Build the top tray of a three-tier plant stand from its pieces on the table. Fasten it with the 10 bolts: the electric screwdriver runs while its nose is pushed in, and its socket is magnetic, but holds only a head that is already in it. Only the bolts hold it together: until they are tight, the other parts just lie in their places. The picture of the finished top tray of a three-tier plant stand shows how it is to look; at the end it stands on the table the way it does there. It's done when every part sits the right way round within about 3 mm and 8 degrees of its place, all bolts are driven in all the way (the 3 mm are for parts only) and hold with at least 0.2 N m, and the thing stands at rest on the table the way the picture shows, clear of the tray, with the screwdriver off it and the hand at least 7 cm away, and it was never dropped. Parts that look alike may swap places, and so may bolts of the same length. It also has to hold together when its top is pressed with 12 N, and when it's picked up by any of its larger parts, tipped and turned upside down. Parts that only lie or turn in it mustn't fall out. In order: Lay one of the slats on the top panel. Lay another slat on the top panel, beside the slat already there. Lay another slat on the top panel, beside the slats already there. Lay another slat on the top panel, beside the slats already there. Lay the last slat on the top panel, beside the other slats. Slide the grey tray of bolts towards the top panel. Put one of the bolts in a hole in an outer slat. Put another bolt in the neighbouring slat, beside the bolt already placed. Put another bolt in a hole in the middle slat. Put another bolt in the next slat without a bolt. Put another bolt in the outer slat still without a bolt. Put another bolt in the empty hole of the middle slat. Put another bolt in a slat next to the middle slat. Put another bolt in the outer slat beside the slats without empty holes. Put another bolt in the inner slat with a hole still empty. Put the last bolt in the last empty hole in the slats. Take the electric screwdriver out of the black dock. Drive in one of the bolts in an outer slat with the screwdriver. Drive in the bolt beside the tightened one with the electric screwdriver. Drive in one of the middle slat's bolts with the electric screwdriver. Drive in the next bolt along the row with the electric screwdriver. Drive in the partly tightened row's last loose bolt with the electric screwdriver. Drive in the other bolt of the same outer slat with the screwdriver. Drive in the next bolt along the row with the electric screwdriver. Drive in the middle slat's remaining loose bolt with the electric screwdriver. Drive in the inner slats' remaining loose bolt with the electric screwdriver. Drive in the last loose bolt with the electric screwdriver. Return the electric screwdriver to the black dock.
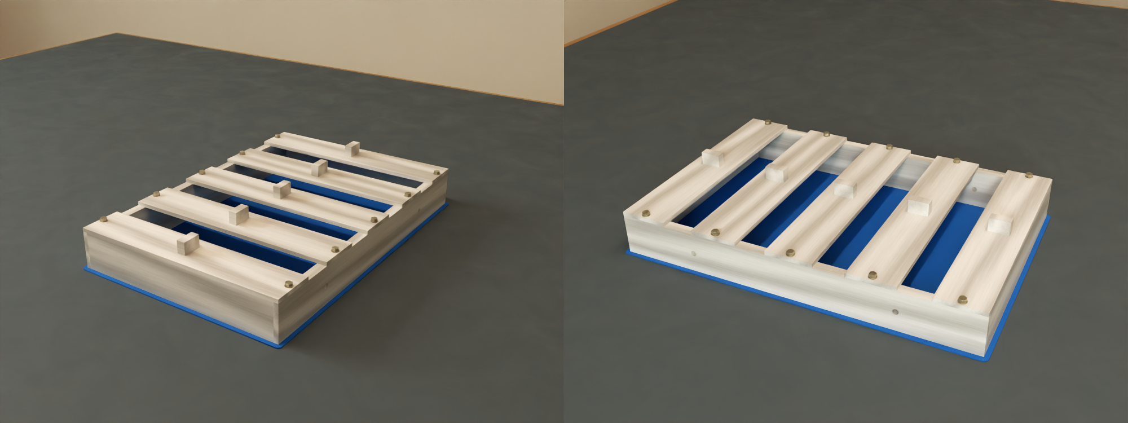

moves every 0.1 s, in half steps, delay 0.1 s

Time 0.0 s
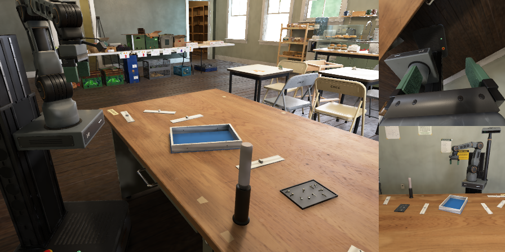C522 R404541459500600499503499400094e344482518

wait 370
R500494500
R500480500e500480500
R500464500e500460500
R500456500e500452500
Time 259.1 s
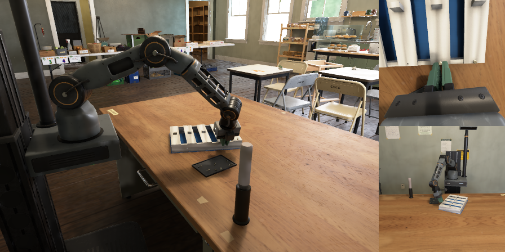C522 R535617485495590543597495522006e472519458

hold
hold
hold
hold
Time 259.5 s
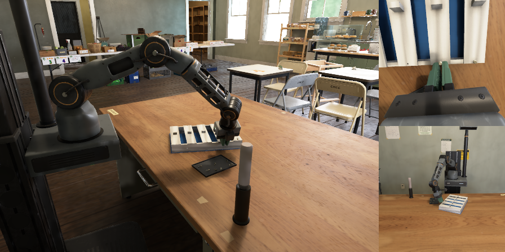C522 R535617485495590543597495522006e472519458

hold
hold
hold
hold
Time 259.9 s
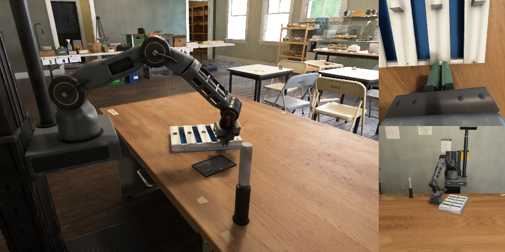C522 R535617485495590543597495522006e472519458

hold
hold
hold
hold
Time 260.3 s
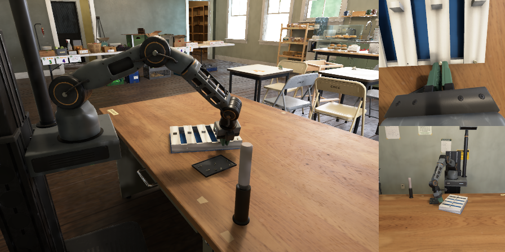C522 R535617485495590543597495522006e472519458

hold
hold
hold
hold
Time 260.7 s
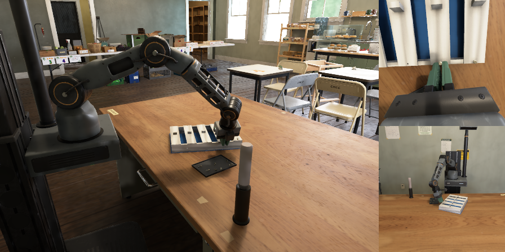C522 R535617485495590543597495522006e472519458

hold
R500502500
R500504500
R500504500500500500514
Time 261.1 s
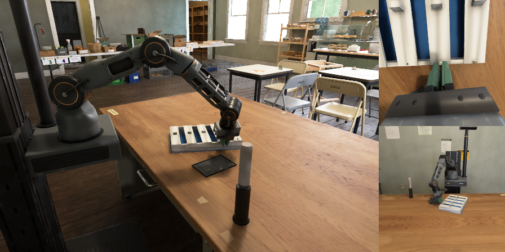C522 R535618485495590543597495522006e472519458

R499502502500500500507
hold
hold
hold
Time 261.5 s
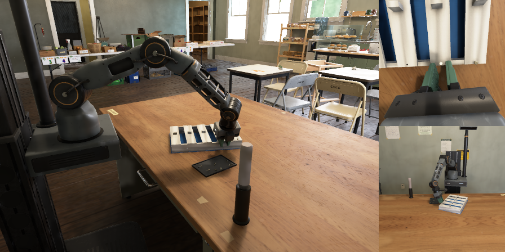C522 R535618485495590543597495522020e472519458

hold
hold
R502490497496502500500
R503476490489504499500
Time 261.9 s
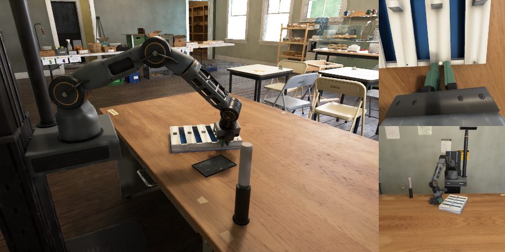C522 R535618485495590543597495522013e472519458

R502468480475506500500
R501466466457510499500
R502470455445512499500
R501478450441514499500
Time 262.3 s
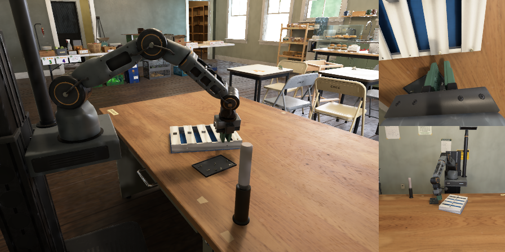C522 R535610478498599516599499516013e468512461

R502490448441514499500
R500498447438514500500
R500506447438516500500
R501510450439516498500
